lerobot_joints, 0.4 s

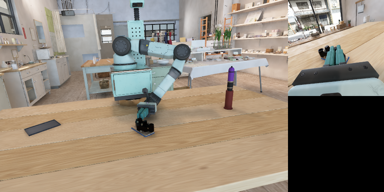R joints -70 95 -25 123 -96 61 38, 389 -10 57, 86 -51 -3, -51 -86 0, 8. Camera 1149 -133 392, -94 18 -29, 20 98 -6
{"j1.pos": -70.4, "j2.pos": 95.3, "j3.pos": -25.4, "j4.pos": 123.2, "j5.pos": -96.4, "j6.pos": 60.6, "j7.pos": 37.9, "grip.pos": 9}

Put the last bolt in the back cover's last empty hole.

{"j1.pos": -70.3, "j2.pos": 95.9, "j3.pos": -25.1, "j4.pos": 122.6, "j5.pos": -96.1, "j6.pos": 60.7, "j7.pos": 37.9, "grip.pos": 6}
